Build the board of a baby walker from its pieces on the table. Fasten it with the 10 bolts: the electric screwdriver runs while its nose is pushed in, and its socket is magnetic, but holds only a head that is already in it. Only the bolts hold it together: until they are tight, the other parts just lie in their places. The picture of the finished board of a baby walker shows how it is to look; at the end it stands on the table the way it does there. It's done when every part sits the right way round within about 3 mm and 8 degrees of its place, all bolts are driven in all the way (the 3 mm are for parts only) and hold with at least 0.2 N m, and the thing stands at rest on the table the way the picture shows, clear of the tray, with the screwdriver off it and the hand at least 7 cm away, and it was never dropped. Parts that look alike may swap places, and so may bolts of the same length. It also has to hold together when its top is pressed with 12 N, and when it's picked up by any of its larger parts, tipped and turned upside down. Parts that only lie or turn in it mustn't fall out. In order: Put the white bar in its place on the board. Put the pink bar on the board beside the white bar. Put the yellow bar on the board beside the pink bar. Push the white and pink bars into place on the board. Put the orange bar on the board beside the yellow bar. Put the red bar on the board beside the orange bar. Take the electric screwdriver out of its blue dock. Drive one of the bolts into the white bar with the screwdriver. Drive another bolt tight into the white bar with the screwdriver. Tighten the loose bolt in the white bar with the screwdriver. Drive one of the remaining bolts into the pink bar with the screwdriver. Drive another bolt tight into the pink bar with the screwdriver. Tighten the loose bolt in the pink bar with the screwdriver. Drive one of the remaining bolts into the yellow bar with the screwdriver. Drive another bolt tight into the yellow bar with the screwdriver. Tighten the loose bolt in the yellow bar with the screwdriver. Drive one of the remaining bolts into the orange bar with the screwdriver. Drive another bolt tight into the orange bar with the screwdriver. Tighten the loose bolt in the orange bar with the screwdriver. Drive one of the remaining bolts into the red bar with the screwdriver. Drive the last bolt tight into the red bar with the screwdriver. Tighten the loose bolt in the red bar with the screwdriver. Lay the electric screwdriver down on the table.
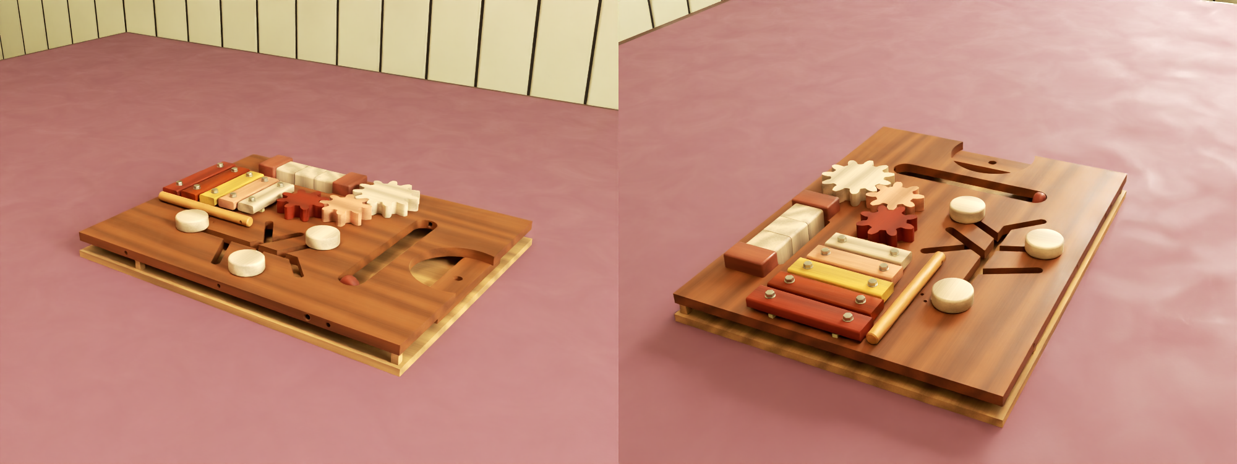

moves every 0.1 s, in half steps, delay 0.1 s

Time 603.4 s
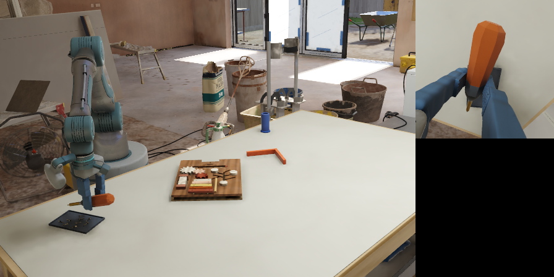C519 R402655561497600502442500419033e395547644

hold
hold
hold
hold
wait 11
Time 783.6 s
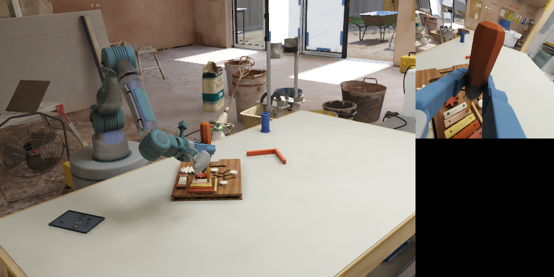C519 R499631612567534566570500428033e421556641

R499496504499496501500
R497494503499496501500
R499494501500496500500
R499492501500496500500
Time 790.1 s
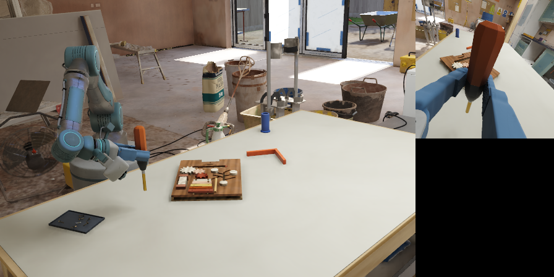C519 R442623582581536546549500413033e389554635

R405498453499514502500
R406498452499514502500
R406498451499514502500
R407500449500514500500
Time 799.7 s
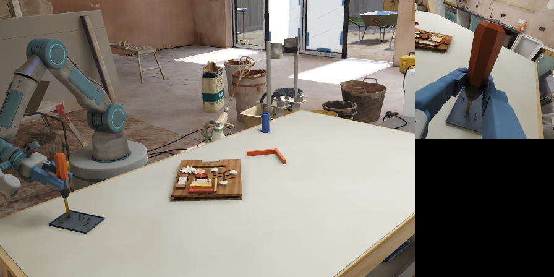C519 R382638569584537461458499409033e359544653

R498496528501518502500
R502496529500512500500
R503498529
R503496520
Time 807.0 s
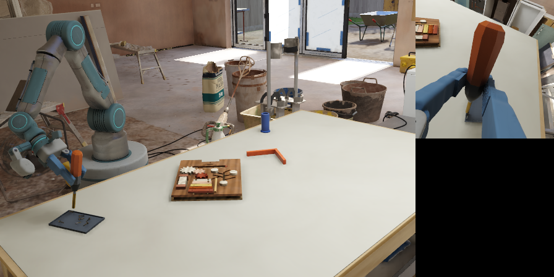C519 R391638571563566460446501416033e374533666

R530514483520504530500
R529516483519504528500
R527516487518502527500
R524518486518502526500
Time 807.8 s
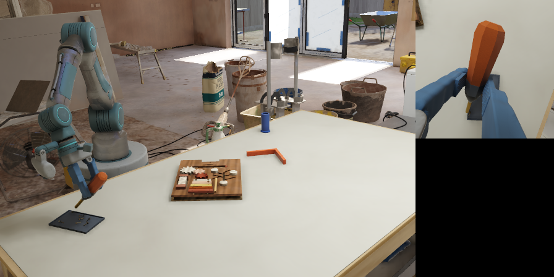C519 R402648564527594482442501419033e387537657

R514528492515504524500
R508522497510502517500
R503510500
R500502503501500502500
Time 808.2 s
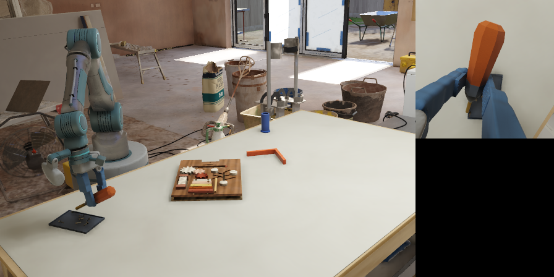C519 R404654563514598490441500419033e391541651

hold
hold
R501494502
hold
hold
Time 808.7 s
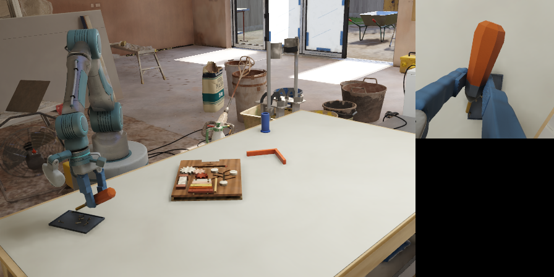C519 R404655562514598490441500420033e391541651

R500494503
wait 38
R497496500
R496498498
R492500496500498500500
R492500496
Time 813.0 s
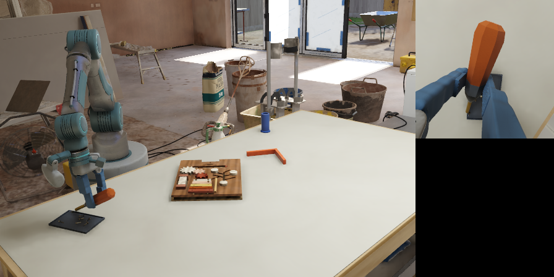C519 R404655562514598490441500420033e391541650

R494502499
R497504502
R497502507500498500500
R496500508
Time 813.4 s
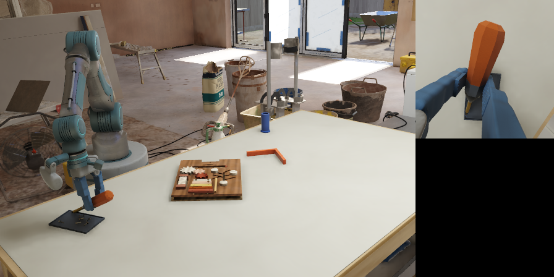C519 R402657561514599490441500419033e391542649

R497502507502500503500
R499506506505500507500
R499506506505500507500
R497506507505502507500
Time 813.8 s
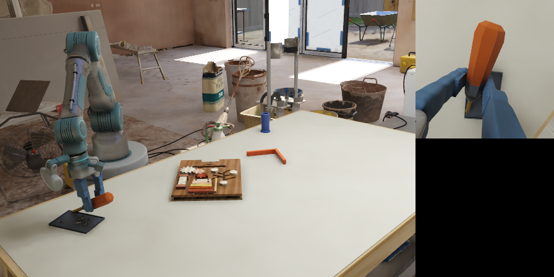C519 R402658562510599493442500418033e392543647

R500514503511502512500
R504524502516502518500
R504528502517502520500
R503524505513502518500
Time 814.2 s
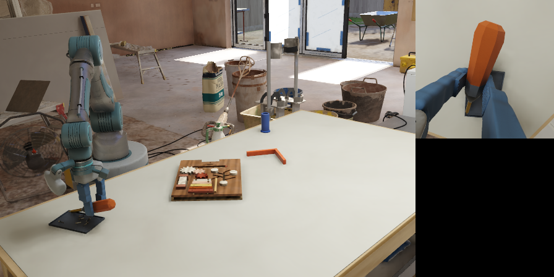C519 R402662562498600501442500418033e396549641

R501514504507502510500
hold
R499498506
hold
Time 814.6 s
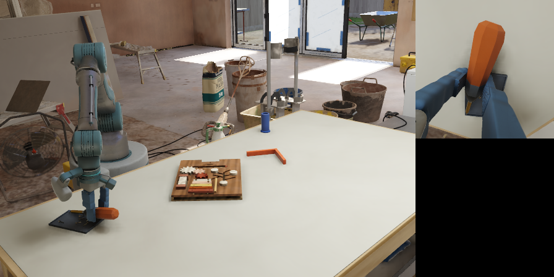C519 R402665561491599506442500418033e398551639

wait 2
R499500506
hold
R496500505
R495500506
hold
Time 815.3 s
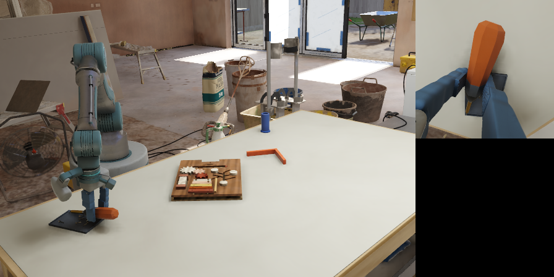C519 R402665561491599506442500419033e398551638

hold
R497500507
R497500507
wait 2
R499498506
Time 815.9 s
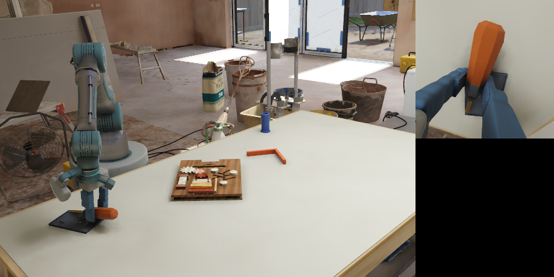C519 R402665562491599506442500419033e398551638

R501498504
R503498505
hold
hold
hold
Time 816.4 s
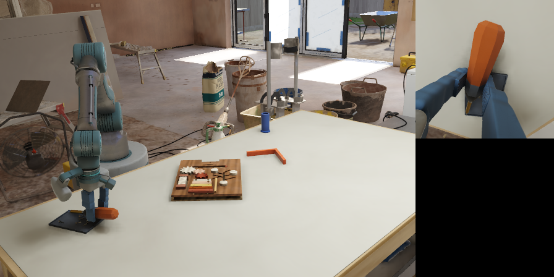C519 R402665562491599506442500418033e398551639

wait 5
R501498504
hold
hold
R501492504
R500482500498502494500
R499470498496502491500
R499460498492500489500
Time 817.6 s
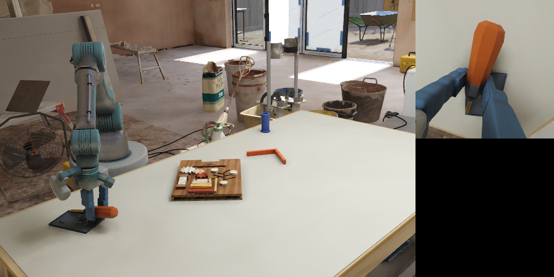C519 R402663561494600505442501419033e397550640

R498458501491500487500
R497456502491500487500
R497466502493500490500
R500480503
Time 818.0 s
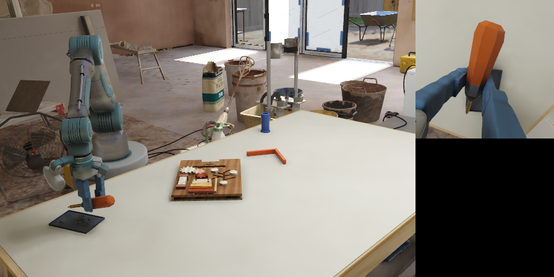C519 R401655561503600498442500419033e393545646

hold
hold
hold
hold
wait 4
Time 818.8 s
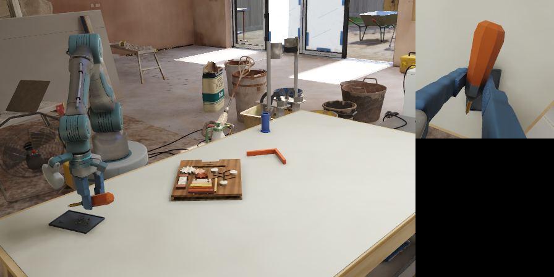C519 R402655561503600498442500419033e393544646

hold
hold
hold
hold
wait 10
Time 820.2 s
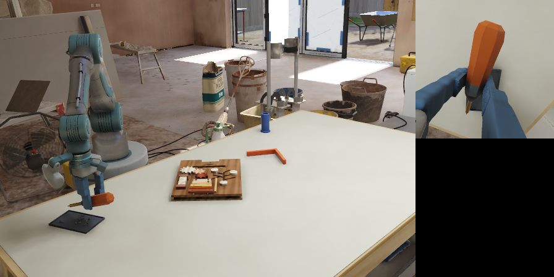C519 R402655561503600498442500419033e393545646

hold
hold
hold
hold
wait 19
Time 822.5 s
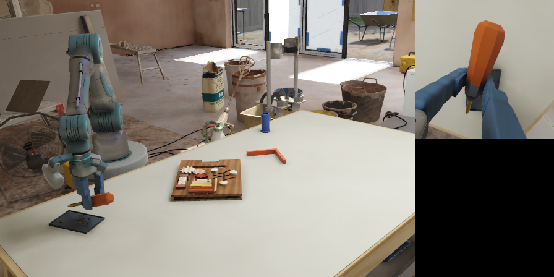C519 R402655561503600498442500419033e393545646

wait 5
R501490502
R506472508501496494500
R515452514501490487500
R534438525502484482500
R558436534502478477500
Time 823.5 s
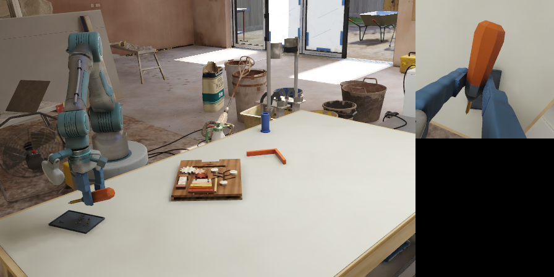C519 R404649563509600499446504416033e393541650

R575444542501474474500
R581454544502474472500
R578462544503476472500
R578468548505476473500
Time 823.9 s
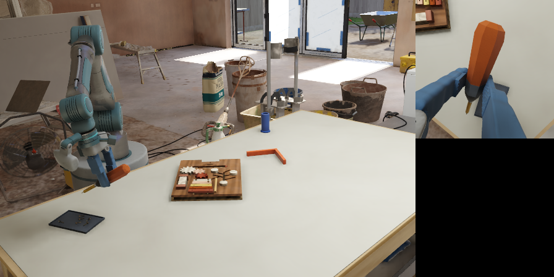C519 R419638571527596503464513408033e394537657

R576472547504474472500
R574474547503474472500
R573476546502474471500
R572476547502474471500
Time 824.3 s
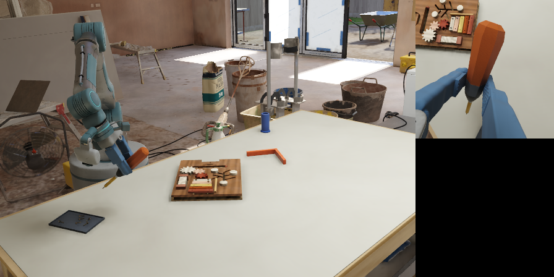C519 R434634579541590510482519403033e395536659

R567476547503476472500
R565478544504476472500
R565478543504474472500
R563478544503474472500
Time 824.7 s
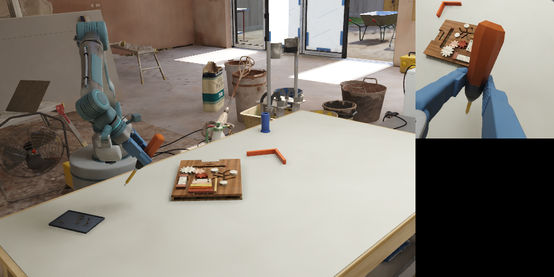C519 R450629590558579522507522403033e398536659

R563478545502474474500
R561480542503474474500
R560482541505476472500
R556484540504476472500
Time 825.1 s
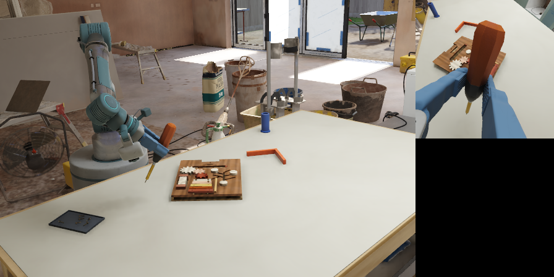C519 R463625598566567535529519406033e401538657

R555484540504474472500
R554484539503474472500
R554486537502476473500
R552488535504476473500
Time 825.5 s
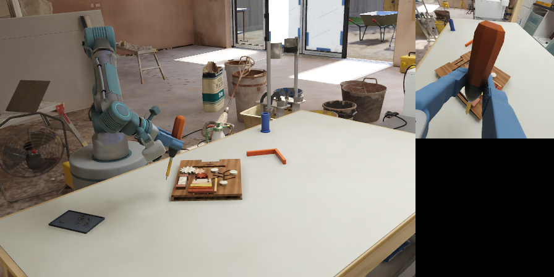C519 R474623605570553547547514413033e405540654

R550488533502476474500
R547490531502476473500
R538500526503480478500
R525510517502484484500
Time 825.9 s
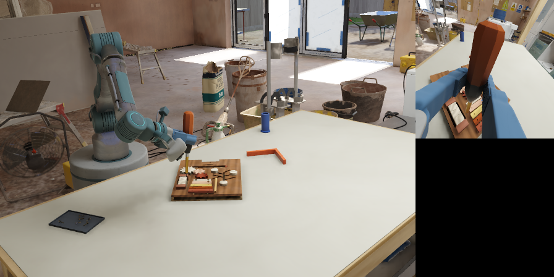C519 R485621612569539560564504423033e411546648

R511510509502492491500
R503506506
R499504504500500500500
R500504503
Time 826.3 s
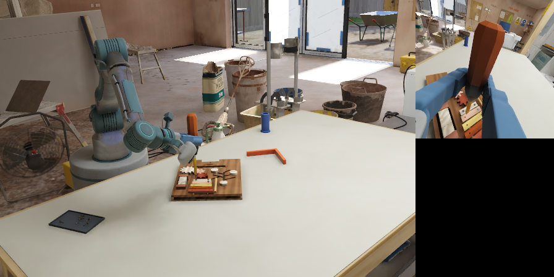C519 R488624614568533566570500428033e414550645

R500502500
R499502501
hold
R500500503
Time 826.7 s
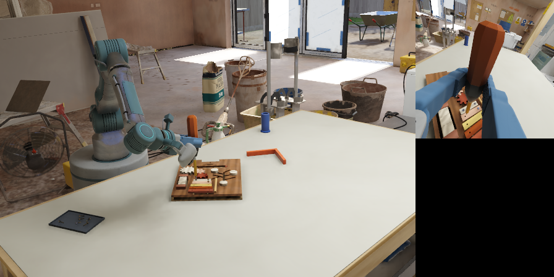C519 R488625614568533566570500428033e415550644

hold
R500498503
hold
hold
hold
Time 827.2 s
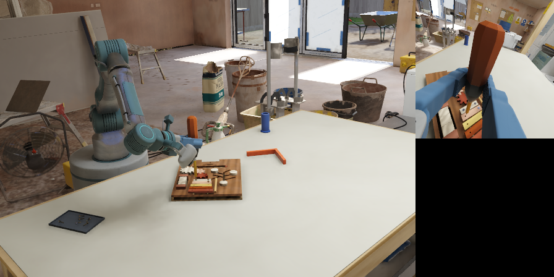C519 R488626614568533566570500428033e415550644

hold
hold
hold
hold
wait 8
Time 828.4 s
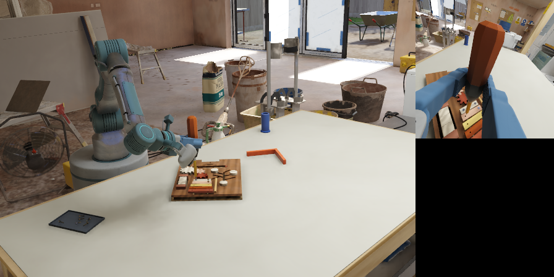C519 R488626614568533566570500428033e415550644

hold
hold
hold
hold
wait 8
